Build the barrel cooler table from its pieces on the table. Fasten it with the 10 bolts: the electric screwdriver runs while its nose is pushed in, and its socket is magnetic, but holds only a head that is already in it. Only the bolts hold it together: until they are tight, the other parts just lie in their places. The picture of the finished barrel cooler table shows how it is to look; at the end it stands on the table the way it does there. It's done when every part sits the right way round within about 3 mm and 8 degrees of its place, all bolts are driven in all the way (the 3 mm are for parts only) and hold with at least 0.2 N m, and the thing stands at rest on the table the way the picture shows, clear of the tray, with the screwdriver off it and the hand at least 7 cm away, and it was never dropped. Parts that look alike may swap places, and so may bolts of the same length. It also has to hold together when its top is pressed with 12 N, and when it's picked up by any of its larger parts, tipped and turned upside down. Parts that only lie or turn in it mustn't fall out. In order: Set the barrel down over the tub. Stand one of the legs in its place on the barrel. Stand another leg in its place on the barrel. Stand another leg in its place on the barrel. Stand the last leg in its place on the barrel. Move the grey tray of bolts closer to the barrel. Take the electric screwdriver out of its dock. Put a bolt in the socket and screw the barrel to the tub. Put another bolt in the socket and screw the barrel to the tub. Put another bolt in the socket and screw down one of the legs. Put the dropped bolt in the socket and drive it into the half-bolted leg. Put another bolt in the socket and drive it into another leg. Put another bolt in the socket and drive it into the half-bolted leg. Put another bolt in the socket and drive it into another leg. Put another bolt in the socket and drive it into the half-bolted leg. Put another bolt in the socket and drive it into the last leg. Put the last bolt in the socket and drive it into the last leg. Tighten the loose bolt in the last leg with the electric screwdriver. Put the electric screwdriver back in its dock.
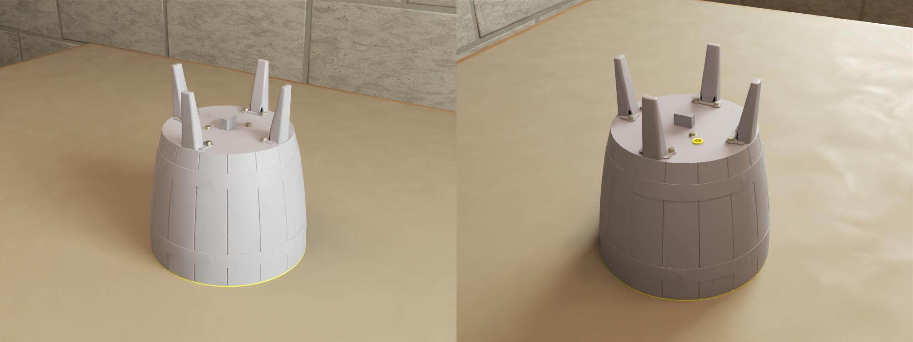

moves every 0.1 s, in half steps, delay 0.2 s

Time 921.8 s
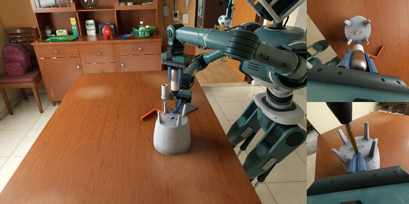C528 R519637479467541415407500536002e568616594 L519599479501600500418500558036e561542417

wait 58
R500508502502502500514 L500498500
R500508502502502500511
hold
hold
hold
hold
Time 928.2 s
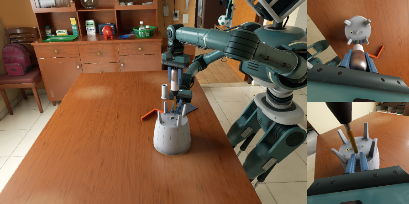C528 R519637479466541415407499537013e569617594 L519599479501600500419501558036e561542417

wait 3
R500504502 L500496500
R501496506 L498494500
R506488519 L498490500500510500500
R514482536 L500490500500524500500
R519476551 L502492500500538500500
